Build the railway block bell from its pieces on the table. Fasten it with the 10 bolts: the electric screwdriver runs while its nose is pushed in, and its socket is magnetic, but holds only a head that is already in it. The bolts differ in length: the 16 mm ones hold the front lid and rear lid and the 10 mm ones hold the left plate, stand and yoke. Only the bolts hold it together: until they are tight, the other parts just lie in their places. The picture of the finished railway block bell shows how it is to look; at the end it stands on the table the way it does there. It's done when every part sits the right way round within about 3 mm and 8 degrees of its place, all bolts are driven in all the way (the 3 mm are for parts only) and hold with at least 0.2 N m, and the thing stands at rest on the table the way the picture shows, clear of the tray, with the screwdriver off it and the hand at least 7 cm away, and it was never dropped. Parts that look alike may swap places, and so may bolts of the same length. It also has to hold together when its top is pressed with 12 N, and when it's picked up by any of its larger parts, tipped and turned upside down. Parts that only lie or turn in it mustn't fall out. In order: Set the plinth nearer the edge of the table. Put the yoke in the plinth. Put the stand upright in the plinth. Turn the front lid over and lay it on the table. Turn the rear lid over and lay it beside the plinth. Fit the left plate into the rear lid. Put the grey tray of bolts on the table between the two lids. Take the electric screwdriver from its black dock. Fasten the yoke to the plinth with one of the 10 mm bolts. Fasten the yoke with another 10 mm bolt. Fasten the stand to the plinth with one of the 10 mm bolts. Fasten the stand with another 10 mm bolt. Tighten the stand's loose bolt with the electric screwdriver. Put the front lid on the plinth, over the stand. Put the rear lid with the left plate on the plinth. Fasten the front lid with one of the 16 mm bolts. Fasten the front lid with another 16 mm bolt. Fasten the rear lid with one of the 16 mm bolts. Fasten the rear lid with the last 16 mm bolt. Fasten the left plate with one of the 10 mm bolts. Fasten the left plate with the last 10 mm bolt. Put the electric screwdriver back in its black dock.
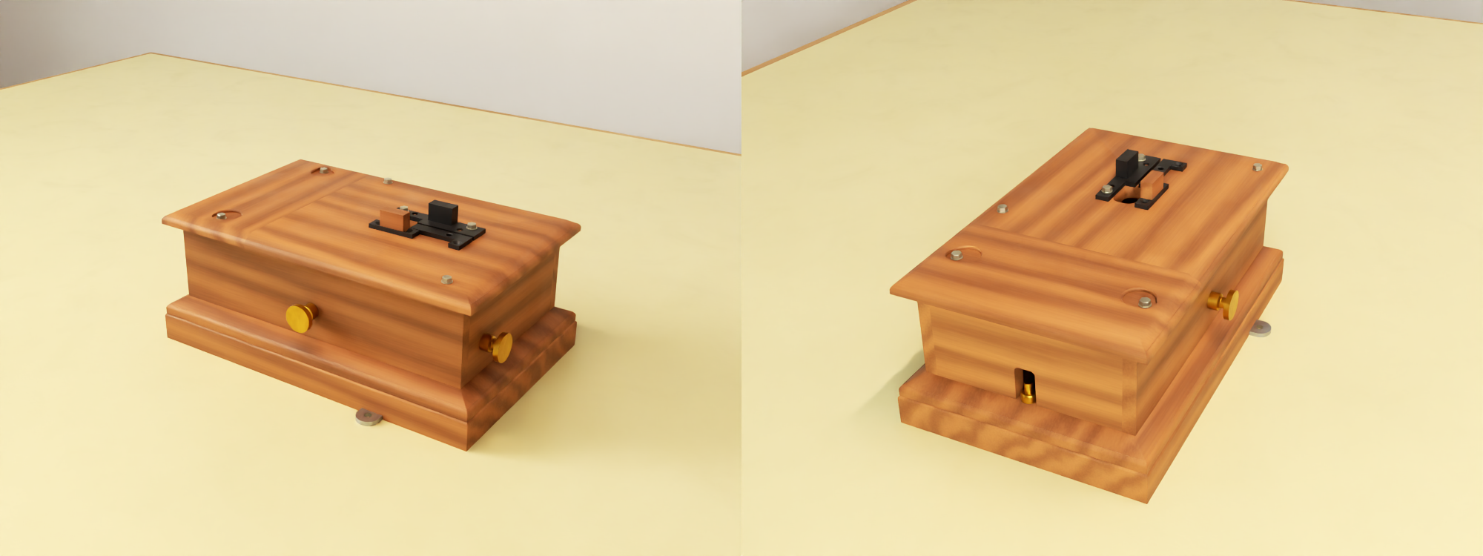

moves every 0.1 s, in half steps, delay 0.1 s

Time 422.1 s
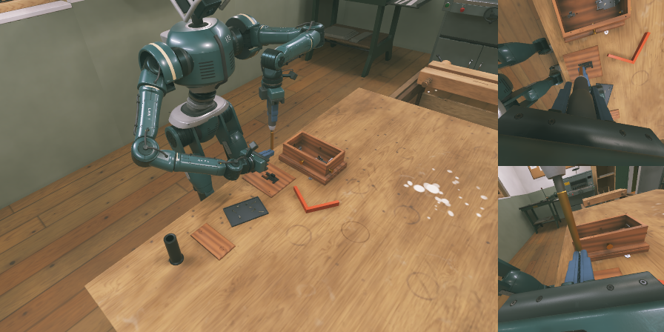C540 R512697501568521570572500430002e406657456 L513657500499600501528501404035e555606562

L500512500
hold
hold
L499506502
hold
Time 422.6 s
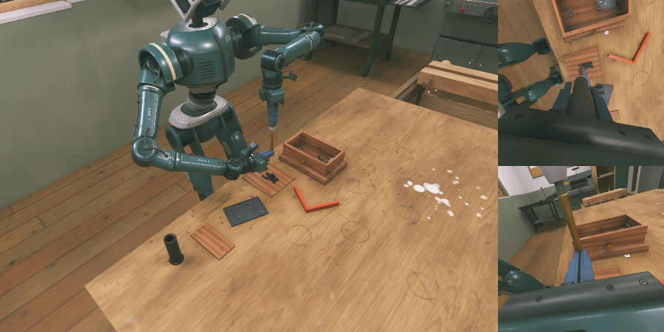C540 R512697501568521570572500430002e406657456 L513658500500600501528501404035e555606562

L500502500
L500498500
L500498500
L499498502
hold
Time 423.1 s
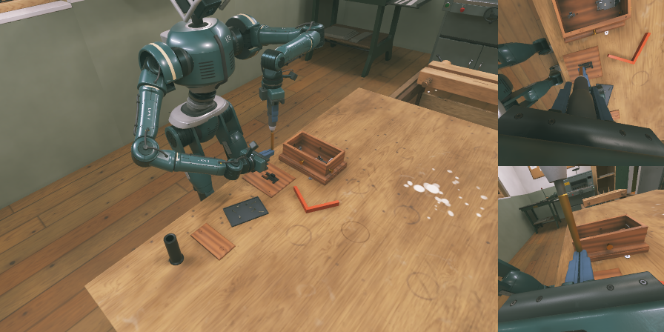C540 R512697501568521570572499430001e406657456 L513657501500600501528501404035e555606562

R500498500501500498500 L500500500
hold
hold
hold
hold
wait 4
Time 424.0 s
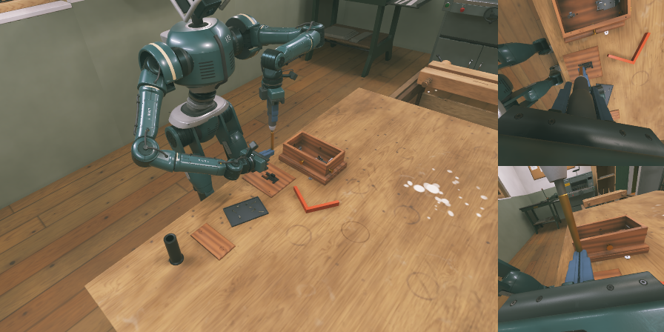C540 R512697501568520570572499430001e406657456 L513657501500600501528501404035e555606563

hold
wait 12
R500500500500500500514
R500500500500500500509 L498496499
L498492499
hold
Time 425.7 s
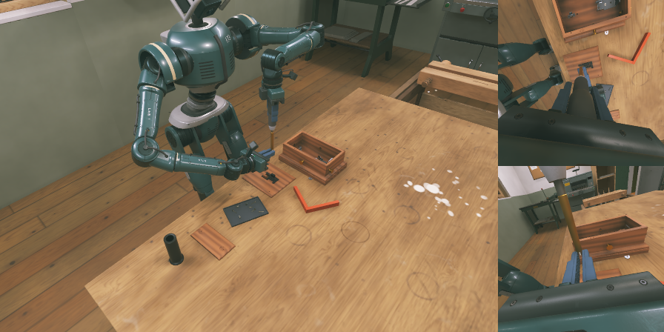C540 R513697501568520570572499430010e406657456 L513657501499600501528501404035e555606562

hold
hold
R496500498 L504496502
R491498491 L509492509
R482496481501500503500 L519488515
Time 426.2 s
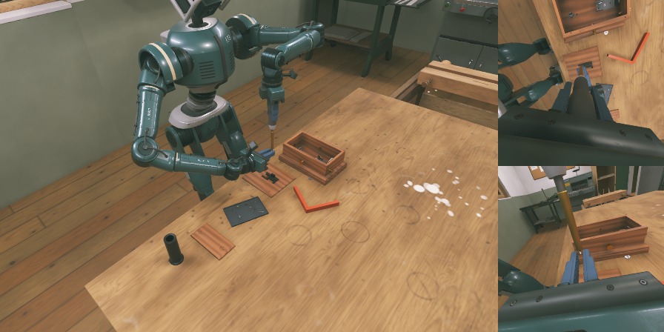C540 R512696501568520570572499430010e405657456 L513656501500600501528501404035e555606563

R473498468501504512500 L540488518
R468500459504508521505 L561490515
R470510454507516538500 L582496508
R476518456510520551500 L597502504e519502541
R479518455509522557500e505428469 L606506499
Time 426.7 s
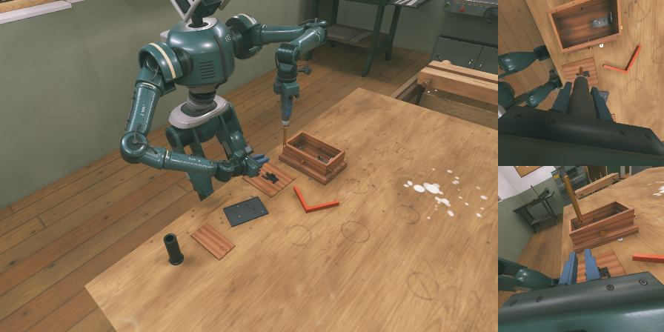C540 R505697491568532565564516425015e400650453 L528655504499600501528501404035e559606571

R476518456509522559500 L608506498
R474518455509524559500 L611506497
R472522455509526559500 L608508498
R473520453508532556504 L602504498
R473520453505536553500 L590508499
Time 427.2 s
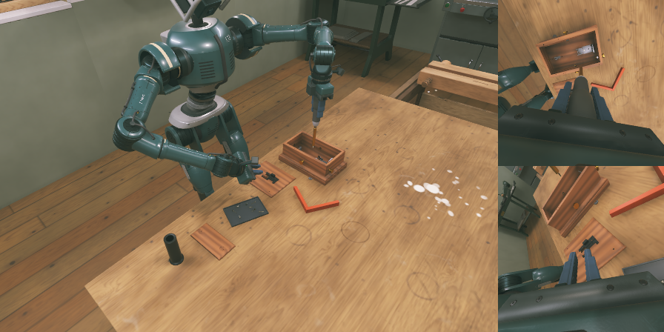C540 R499702479557561555529548417015e402632446 L557657504499600501528501404035e562607578

R473518453501540551500 L568522500
R475518454499542550500 L544538500
R474518455500544548504e529450498 L520554500
R472516455498544548504e520472500 L505562498e502530501
R470516454496546547500e513484499 L498562499
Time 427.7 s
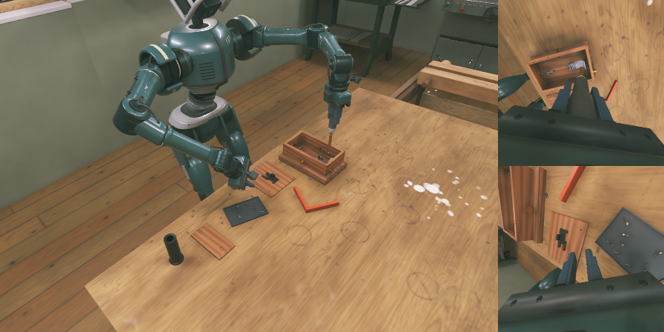C540 R492708467541583537474550417019e409616444 L570667504499600501528501404035e563612579

R474514451494548543497e515488500 L498550499
R471520452489552539500e511498500 L499542502
R472514450486554535500e503506499 L502522501e500510500
R473510453485554533500e503512499 L501502498
R470514454483552532500e506520501
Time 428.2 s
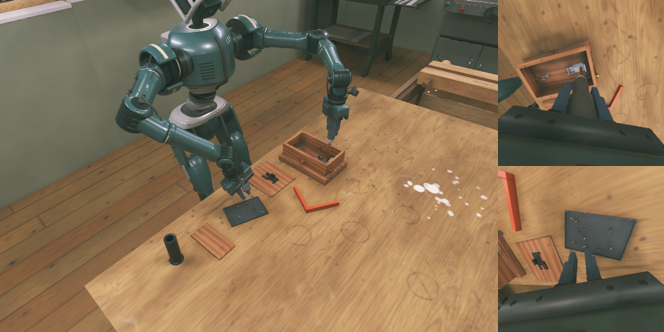C540 R485711454521597515426525438016e411615444 L570677504500600501528501404035e563618578

R472516459485548528500 Le500500500
R478514466487542525500e520510500 L500496500
R485524476492528518500
R488538488495516511500
R497528492498508504500
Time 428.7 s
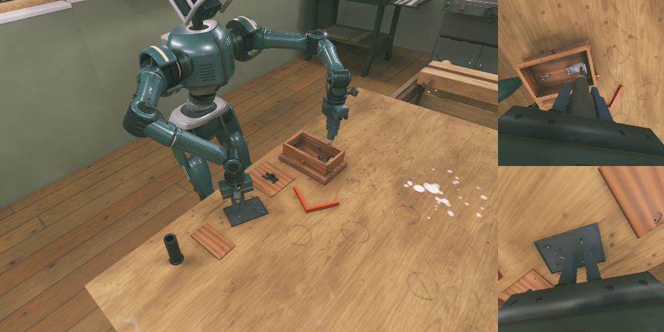C540 R479717445501600500406501466016e415619444 L570678504500600501528501404035e563618578

R498520499
R500510500
hold
hold
hold
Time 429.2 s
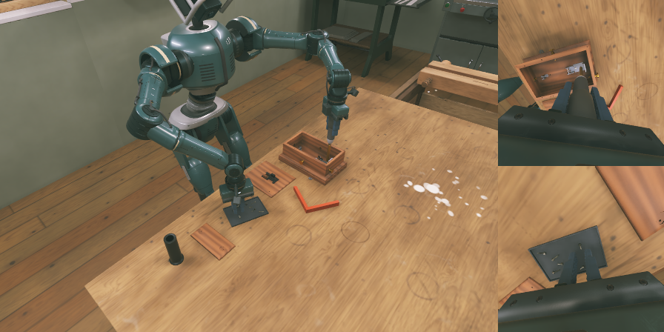C540 R479720445501600500405501469016e417621444 L570678504500600501528501404035e563618578

hold
hold
hold
hold
hold
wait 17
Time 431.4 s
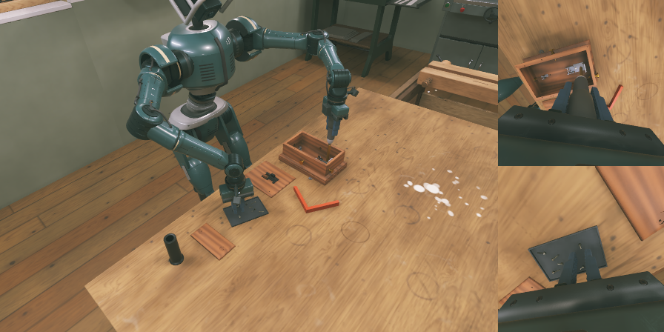C540 R479720445501600500405501469016e417621444 L570678504500600501528501404035e563618578

hold
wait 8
L499504502
L499510502
L499512502
L500508500
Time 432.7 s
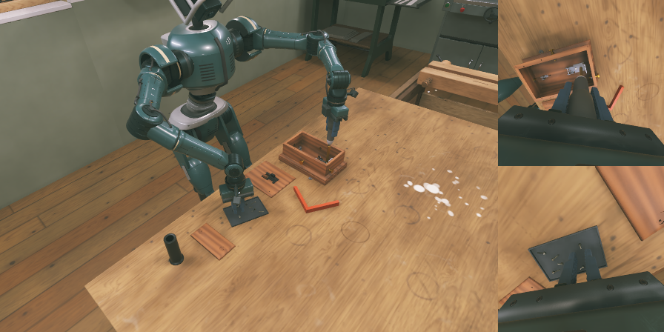C540 R479720445501600500405501469016e417621444 L570679504500600501528501404035e563619579

L500504500
L500502500
L500500500
hold
L500498500
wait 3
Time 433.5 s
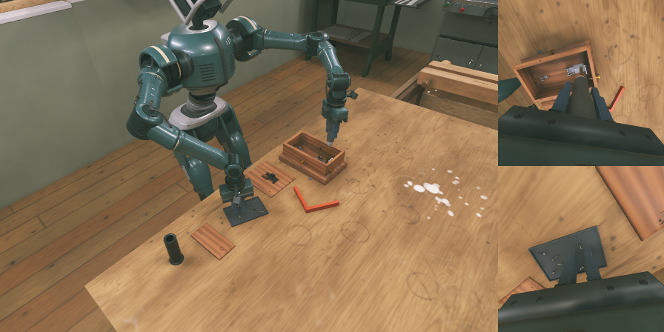C540 R479720445501600500405501469016e417621444 L570681504500600501528501404035e563620579

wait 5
L500502500
L500510500
L500516500
L500520500
L500520500
hold
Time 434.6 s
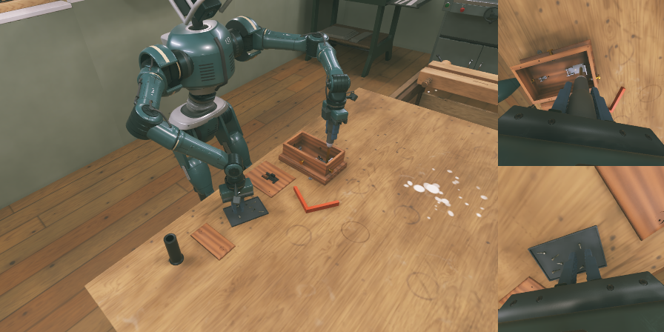C540 R479720445501600500405501469016e417621444 L570682504500600501528501404035e563620578

L499514502
hold
hold
hold
hold
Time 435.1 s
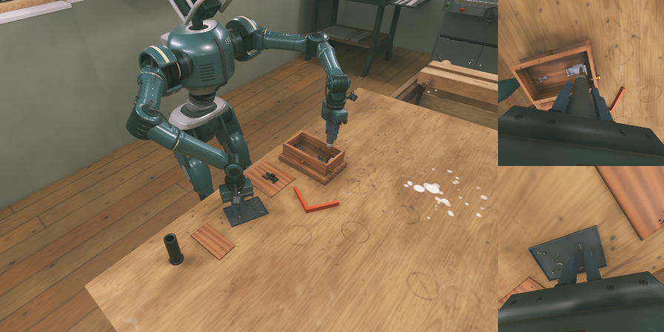C540 R479720445501600500405501469016e417621444 L570682504500600501528501404035e563620578

L502514501
hold
L500514500
L499514502
R500500500
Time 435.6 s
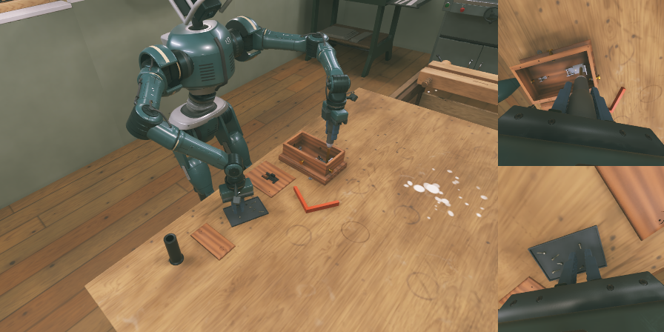C540 R479720445501600500405501469016e417621444 L570683504500600501528501404035e563621578

hold
L500514500
hold
L500516500
hold
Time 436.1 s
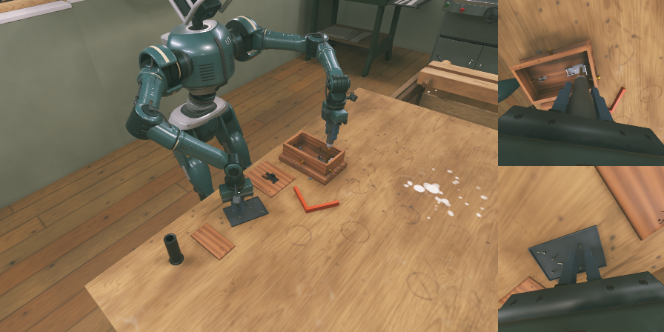C540 R479720445501600500405501469016e417621444 L570683504500600501528501404035e563621578

L499514502
hold
hold
L502514501
hold
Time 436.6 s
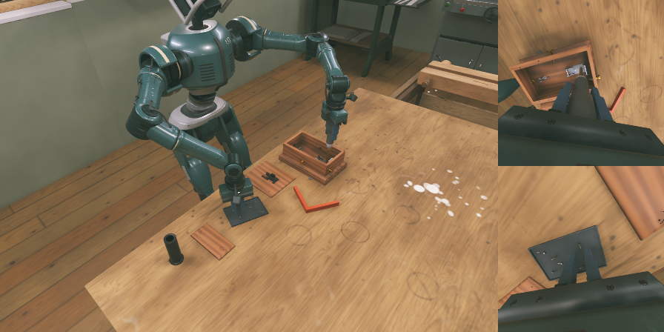C540 R479720445501600500405501469016e417621444 L570683504500600501528501404035e563621578

hold
L499514502
hold
hold
L500514500
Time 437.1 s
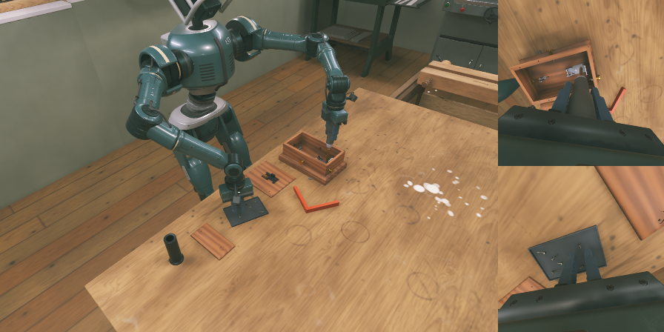C540 R479720445501600500405501469016e417621444 L570683504500600501528501404035e563621578

hold
hold
L499514502
hold
hold
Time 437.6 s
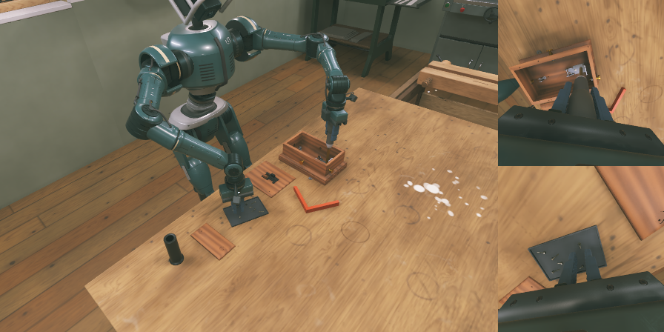C540 R479720445501600500405501469016e417621444 L570683504500600501528501404035e563621578

L502514501
L500516500
hold
hold
hold
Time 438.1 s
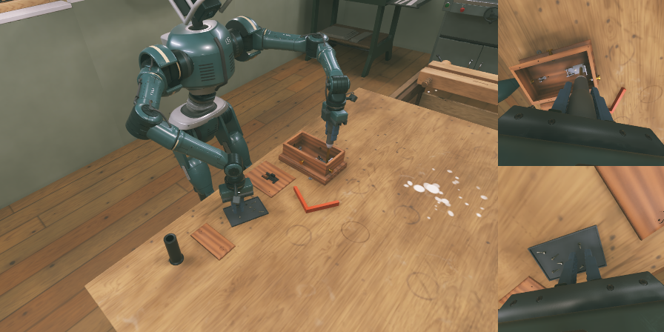C540 R479720445501600500405501469016e417621444 L570683504500600501528501404035e563621578

hold
hold
Le499548508
hold
hold
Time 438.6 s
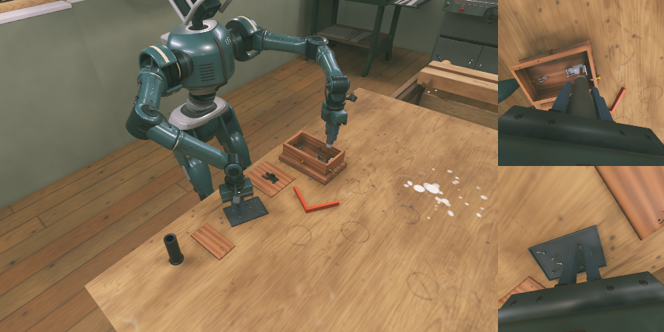C540 R479720445501600500405501469016e417621444 L570683504500600501528501404035e563624578

hold
hold
hold
hold
hold
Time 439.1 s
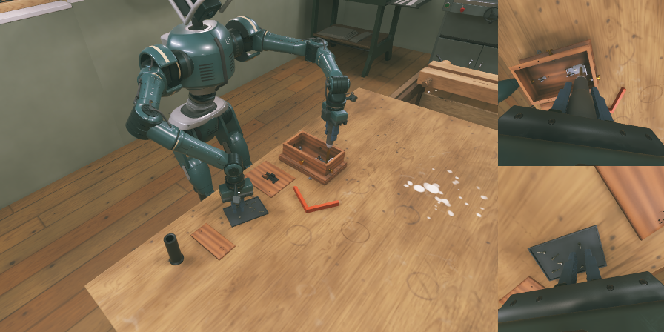C540 R479720445501600500405501469016e417621444 L570683504500600501528501404035e563626578

hold
hold
hold
hold
R503502499499500502496
R500510500
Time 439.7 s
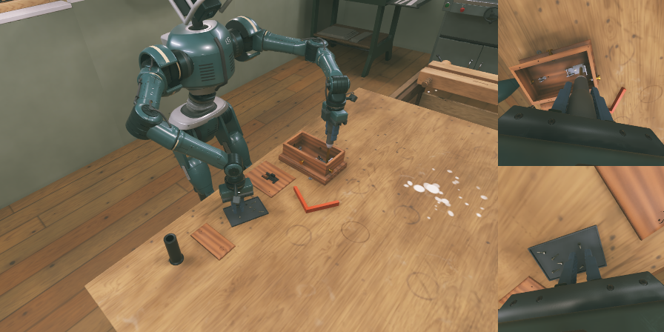C540 R479720445501600500405501469016e417621444 L570683504500600501528501404035e563626578

R500520500500500500493e497518501
R498526499
R501528498
R503522499
R501514498
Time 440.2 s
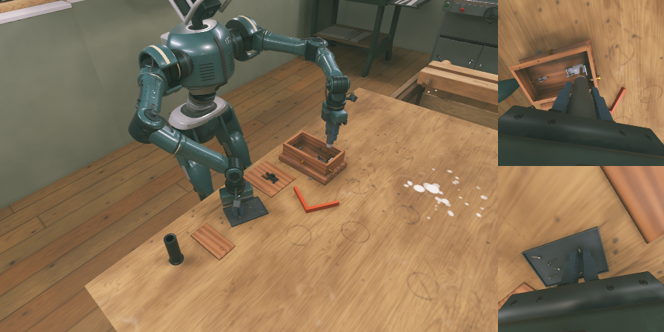C540 R478726445500600499405500469007e418626445 L570683504500600501528501404035e563626578

R501506498
hold
R502502501500500500493
hold
R502502501
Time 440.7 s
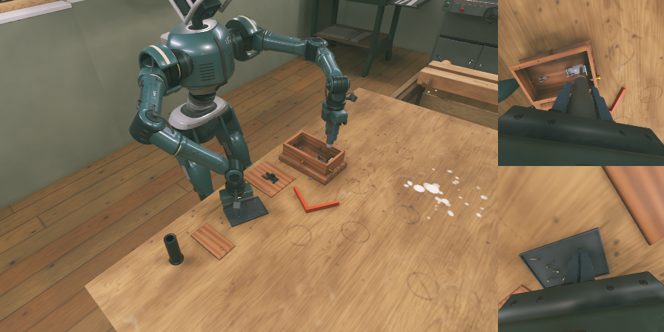C540 R478726445501600499405500469001e418626445 L570683504500600501528501404035e563626578

hold
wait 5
R500500500 L499514502
R500492500 L499508502
R502478501 L501500503
R505462502502496496500 L499490502
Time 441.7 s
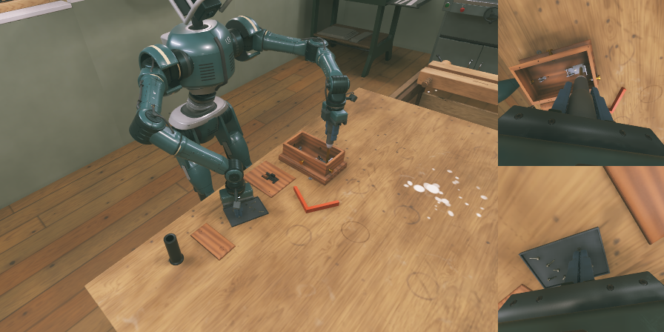C540 R478726445501600499405500469002e418625445 L570683504500600501528501404035e563626578

R508454510503488493500 L499480502
R516462523507476485500 L500458500
R524476535512464479500 L500436500
R530484544514454473500 L500426500
R534484551516450470500 L498422499
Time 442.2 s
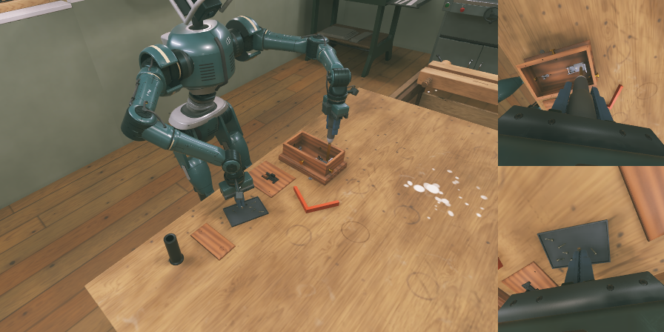C540 R482716450512599507414514450002e411623444 L570673504500600501528501404035e563620579

R532484552515450467500 L496422500
R531484553516450465500 L487430501
R531484553512450464500 L469448497
R532484552508450462500 L450466495
R530484551504454458500 L427480496
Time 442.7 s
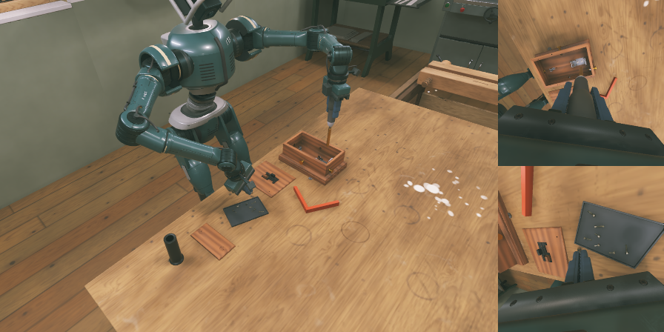C540 R490712463531591527449540424002e407627445 L567657504500600500528500404035e563614578

R531482549501458454500 L412484495
R532480550502458452500 L406486495
R532480550502458452500 L406486495
R531482549500460452500 L405488497
R531480549498462451500 L405488497
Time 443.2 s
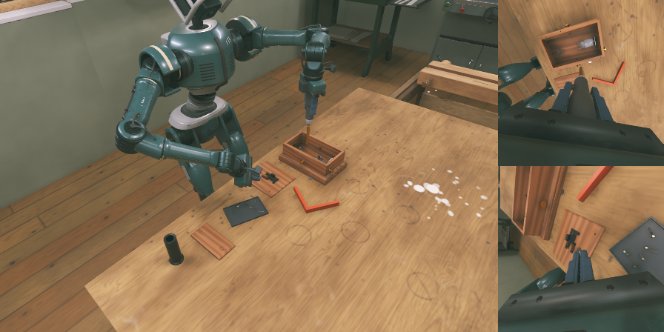C540 R498707476550573546501553415002e403636446 L545653502500600501528501404035e561612574

R530480551495466447500 L405488497
R530478551492470446500 L408488494
R529478548491474443500 L419488494
R530478546489478442500 L434490496
R528480545491480443500 L452500498
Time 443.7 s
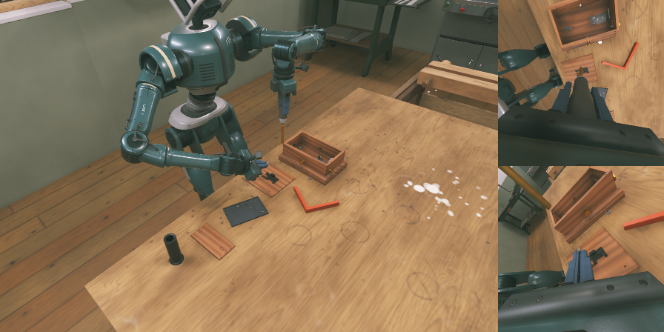C540 R506702489564549560548536420002e401649451 L521650501500600501528501404035e557610565

R524480544491480448500 L468508499
R521482536491482456500 L483512499
R515486529493486466500 L494512499
R511492518495490476500
R506494511498494486500
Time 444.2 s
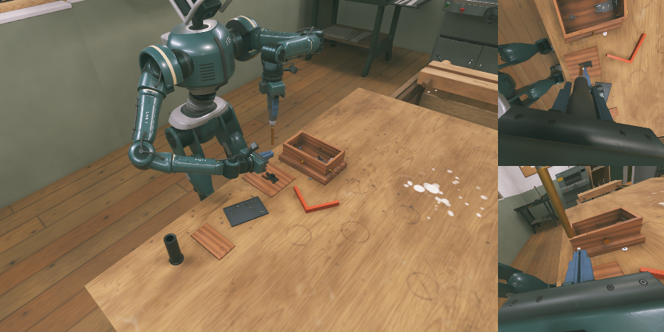C540 R512697499569525568570505428002e402663459 L513652501500600501528501404035e554611562

R502496505499498493500
hold
hold
hold
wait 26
L500502500
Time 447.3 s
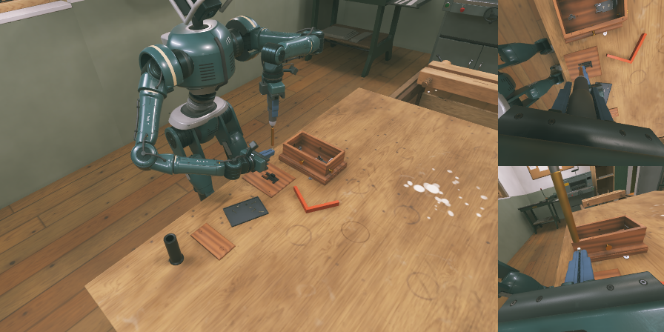C540 R513696501569521570571499430002e402666461 L513652501500600501528501404035e555611562

L500510500
L500518500
L499518497
L501514498
L501510498
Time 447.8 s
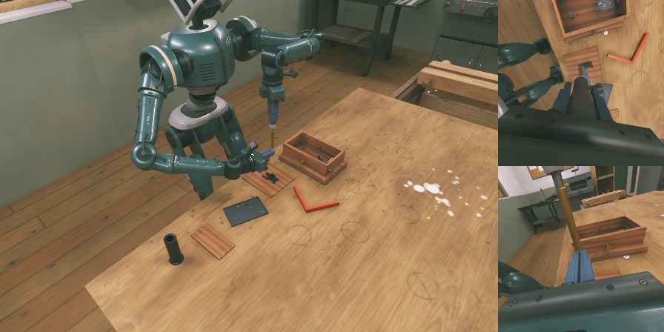C540 R513696501569521570571499430002e402666461 L513656500499600501528501404035e555613562

L500510500
L500510500
L500510500
hold
hold
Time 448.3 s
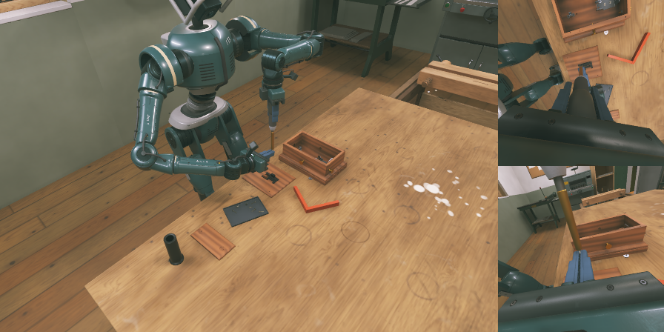C540 R513697501569522569571499430001e402666461 L513658500499600501528501404035e555614561

hold
hold
L499502502
L499498502
L500498500
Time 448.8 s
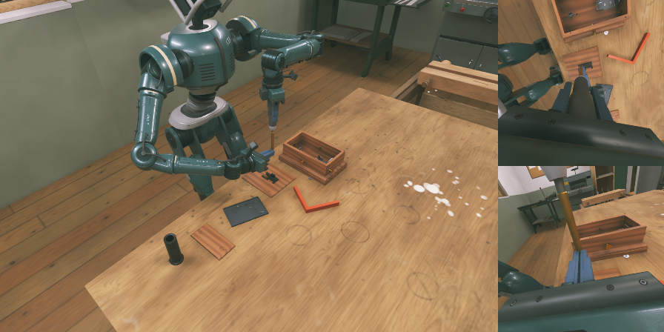C540 R513697501569521569571499430001e402666461 L513657500500600501528501404035e555614562

L500498500
hold
hold
hold
hold
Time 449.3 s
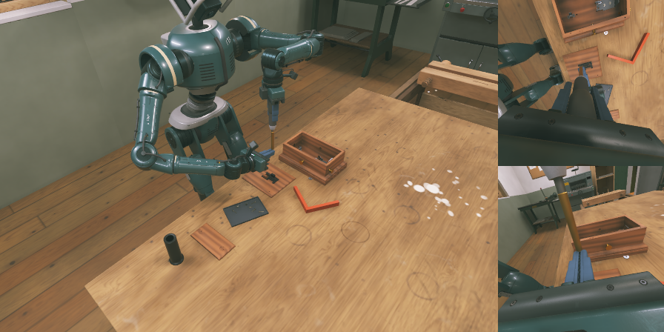C540 R513697501569521570571499430002e402666461 L513657500500600501528501404035e555614561

hold
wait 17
R500500500500500500514 L500498500
R500500500500500500508 L500494500
L500492500
R499500502
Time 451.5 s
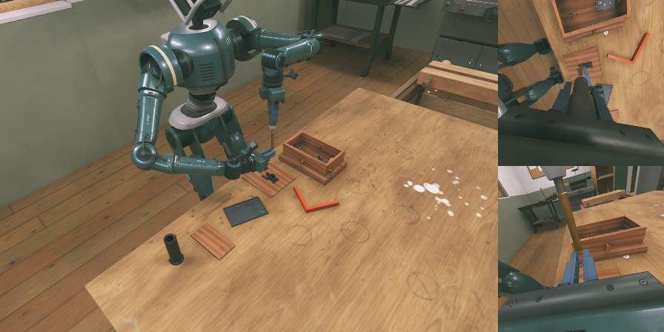C540 R513696501569521570571499430009e402666461 L513657500500600501528501404035e555614562

L500496500
hold
R495500496 L503496503
R490498489e491490491 L508490510
R480494480502502505500 L520486520e513490524
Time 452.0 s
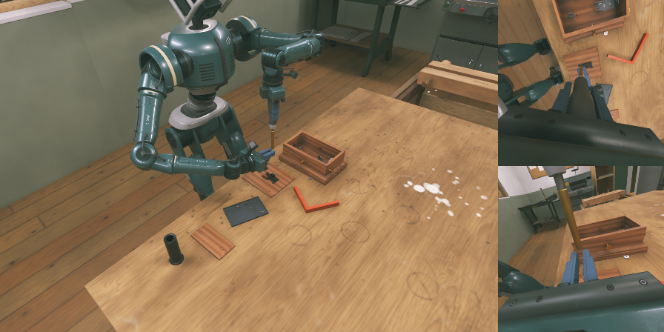C540 R512696500569521570571499430009e402665461 L513656501500600501528501404035e555613562

R472494470505504513500 L535488529
R470498464509510524506 L550494540
R475508469515516540500 L564500549
R478514475518520552500 L574506555
R482516477520520557500 L578510560
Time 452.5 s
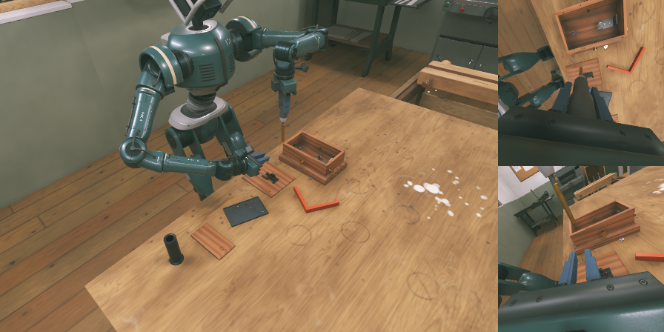C540 R506697493569531566562521425015e397658456 L526655511500600500528501404035e561613573

R480516476520522557500 L580510560
R481516474520524557500 L576508556
R479516473518528557500 L564514549
R480514476517532554500 L545528536
R481514474516536551500 L527544523
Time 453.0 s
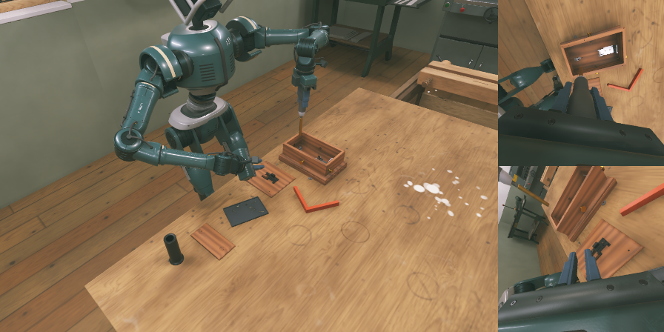C540 R501701486561554558524557422015e398645450 L545659525499600500528501404035e567616594

R479514473514538550500 L509556509
R479516473512540551500e517448486 L501560503
R479516473512540551500 L498558499
R479514473513542550500 L500548500
R478514475510544546500 L500532500
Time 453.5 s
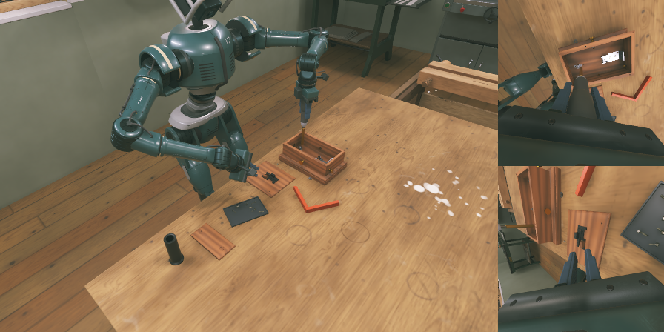C540 R495705479550574546468565431015e401632446 L547673527500600501528501404035e567622599

R478512475507548543500 L500514500
R478512475505550542500 L499504502
R477514472503552541500e524462495
R477514472502552540500 L500498500
R479512473501554538500
